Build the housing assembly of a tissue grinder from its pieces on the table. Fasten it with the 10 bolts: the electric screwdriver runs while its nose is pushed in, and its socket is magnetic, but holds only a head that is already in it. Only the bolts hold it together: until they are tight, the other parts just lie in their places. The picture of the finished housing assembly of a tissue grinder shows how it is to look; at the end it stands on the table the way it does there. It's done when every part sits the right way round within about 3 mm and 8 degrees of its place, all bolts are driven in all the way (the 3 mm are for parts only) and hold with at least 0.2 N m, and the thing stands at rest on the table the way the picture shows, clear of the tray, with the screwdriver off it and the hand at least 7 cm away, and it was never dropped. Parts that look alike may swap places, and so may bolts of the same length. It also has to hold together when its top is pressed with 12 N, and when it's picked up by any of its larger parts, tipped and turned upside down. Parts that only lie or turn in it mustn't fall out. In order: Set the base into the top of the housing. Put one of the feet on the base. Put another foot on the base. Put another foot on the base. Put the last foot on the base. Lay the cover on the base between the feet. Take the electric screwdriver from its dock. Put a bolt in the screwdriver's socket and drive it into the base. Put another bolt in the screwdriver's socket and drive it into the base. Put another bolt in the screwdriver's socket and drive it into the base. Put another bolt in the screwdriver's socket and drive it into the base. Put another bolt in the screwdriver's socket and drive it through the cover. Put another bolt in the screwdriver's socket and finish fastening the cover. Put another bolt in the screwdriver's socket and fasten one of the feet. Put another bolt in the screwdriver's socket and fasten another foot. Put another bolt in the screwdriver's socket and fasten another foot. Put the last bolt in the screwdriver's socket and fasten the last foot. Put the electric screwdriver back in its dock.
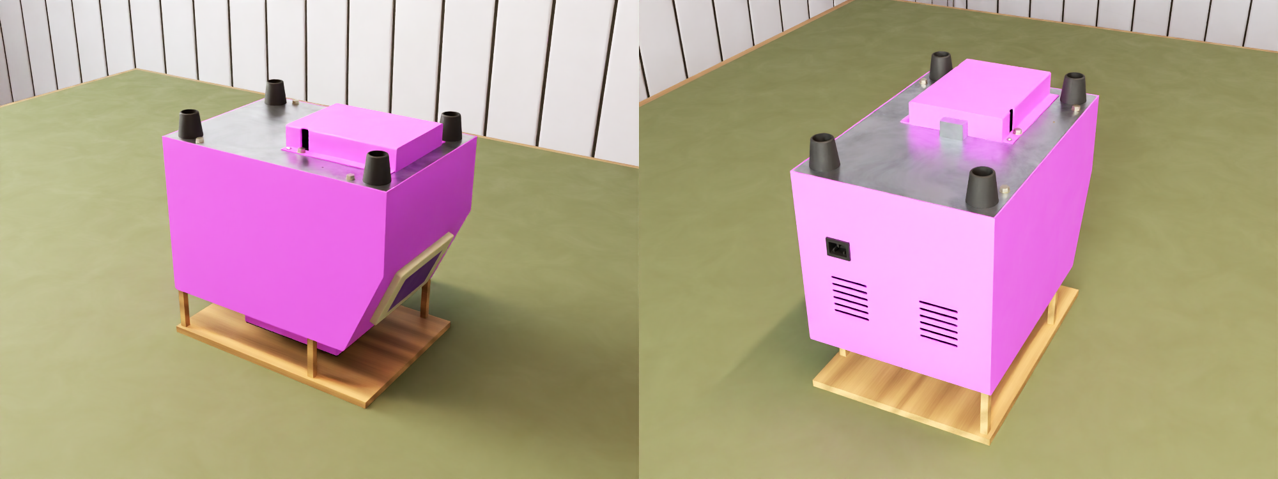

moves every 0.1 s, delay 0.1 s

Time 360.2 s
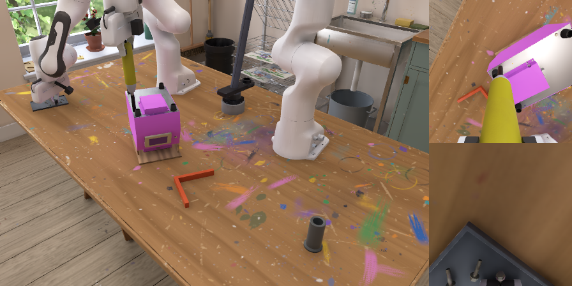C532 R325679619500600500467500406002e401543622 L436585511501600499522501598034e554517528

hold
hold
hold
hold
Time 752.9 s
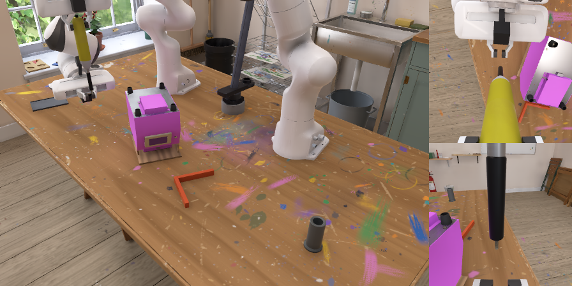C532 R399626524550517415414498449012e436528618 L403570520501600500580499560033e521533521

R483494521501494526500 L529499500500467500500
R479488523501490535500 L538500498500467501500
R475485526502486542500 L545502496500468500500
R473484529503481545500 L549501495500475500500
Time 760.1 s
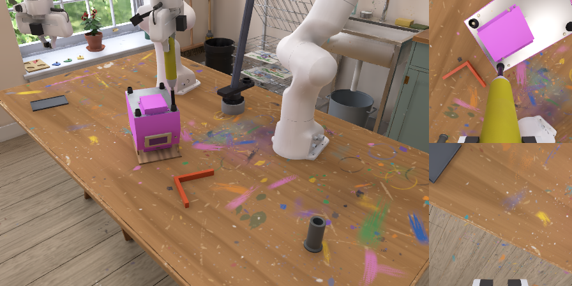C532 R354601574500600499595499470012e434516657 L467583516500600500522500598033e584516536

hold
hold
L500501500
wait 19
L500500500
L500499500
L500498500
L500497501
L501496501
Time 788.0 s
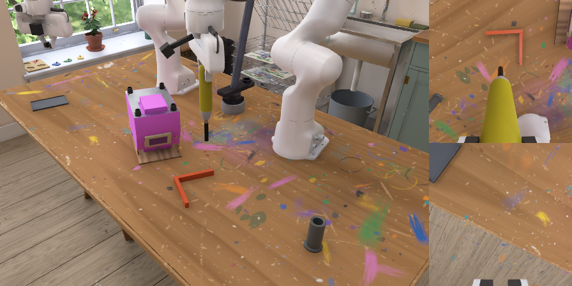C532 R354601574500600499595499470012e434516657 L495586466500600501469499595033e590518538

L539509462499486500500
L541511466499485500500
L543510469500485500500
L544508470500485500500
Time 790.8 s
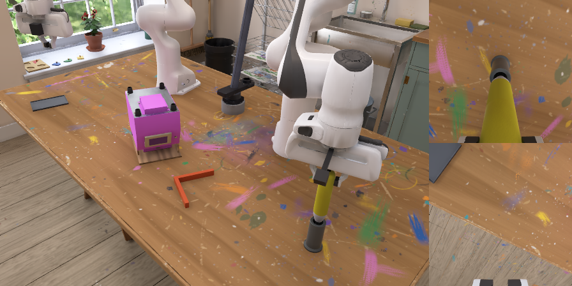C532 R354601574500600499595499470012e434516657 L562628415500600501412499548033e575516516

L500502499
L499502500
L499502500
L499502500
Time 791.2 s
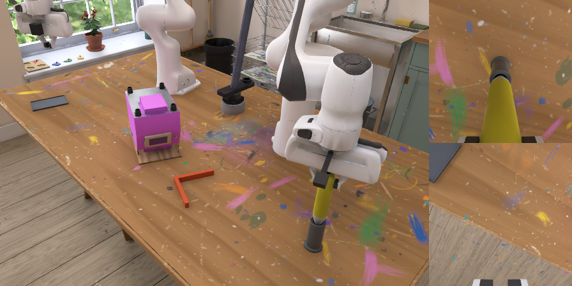C532 R354601574500600499595499470012e434516657 L562630415500600501412499548033e574516515

hold
L500501500
hold
hold
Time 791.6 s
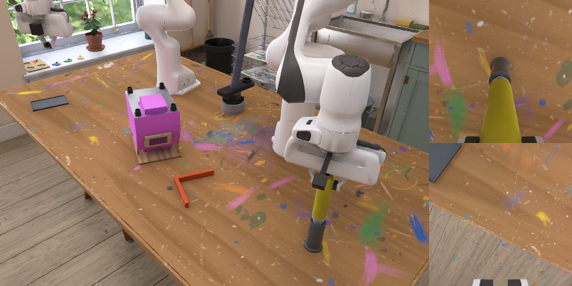C532 R354601574500600499595499470012e434516657 L562631415500600501412500548033e574516514

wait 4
L500500500500500500527
hold
hold
hold
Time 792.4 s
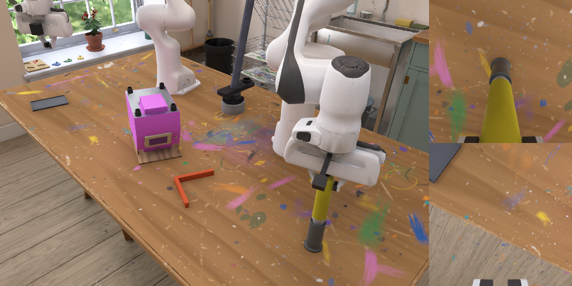C532 R354601574500600499595499470012e434516657 L562631415500600500412500548040e573516514

hold
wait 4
L500499500
L500495500
L500488500
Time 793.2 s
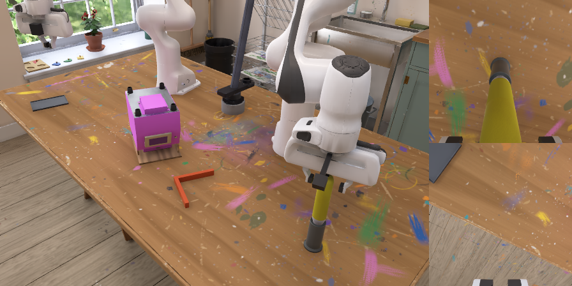C532 R354601574500600499595499470012e434516657 L562631415500600501412500548060e574516514

L501479500
L500470499
L500464499
L500465500
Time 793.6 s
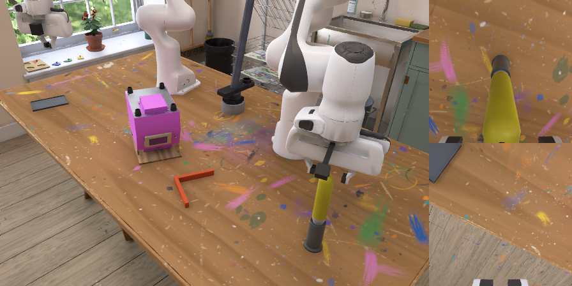C532 R354601574500600499595499470012e434516657 L562622415500600500412500548060e577516519

L501470500
L501479501
L501488501
L501495500
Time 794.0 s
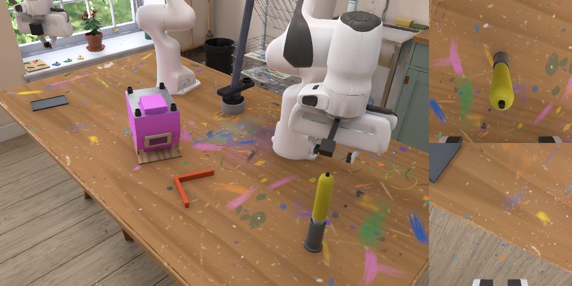C532 R354601574500600499595499470012e434516657 L562610415500600500412500548060e581515525

hold
L500500500
hold
hold
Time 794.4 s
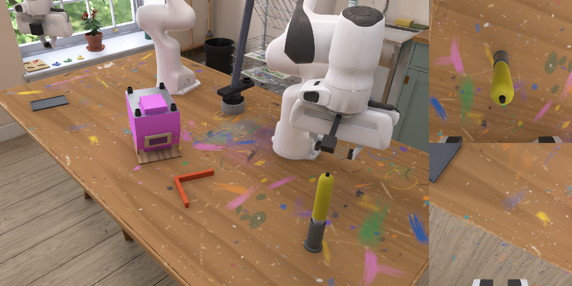C532 R354601574500600499595499470012e434516657 L563608415500600501412500548060e581515526

hold
hold
hold
hold
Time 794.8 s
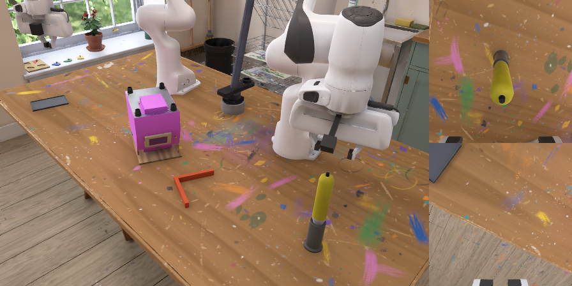C532 R354601574500600499595499470012e434516657 L563608415500600501412500548060e581515526

hold
hold
hold
hold
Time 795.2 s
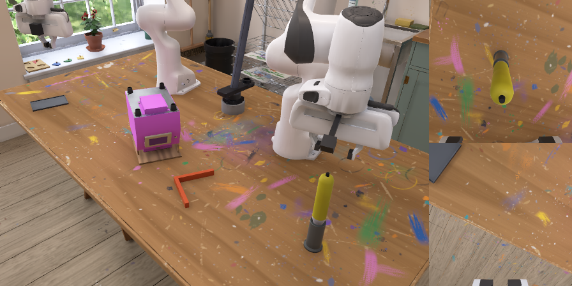C532 R354601574500600499595499470012e434516657 L563608415500600501412500548060e581515526

done
